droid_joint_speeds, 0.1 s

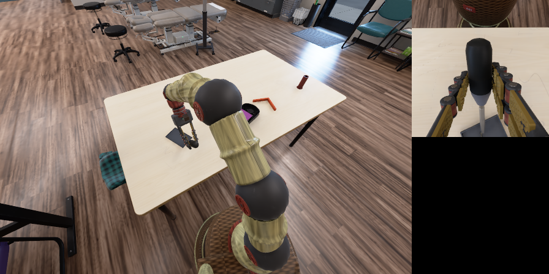R joints -23 28 20 77 -1 87 -2, 509 197 116, -49 -23 -84, -43 90 0, 36. Torso joints 71. Base. Camera 51 185 793, 58 -8 -81, -13 -99 0

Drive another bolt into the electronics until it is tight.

[0.01, 0.06, -0.01, -0.05, -0.01, 0.00, -0.01, 1.00, 0.000, 0.000, 0.000, 0.00]
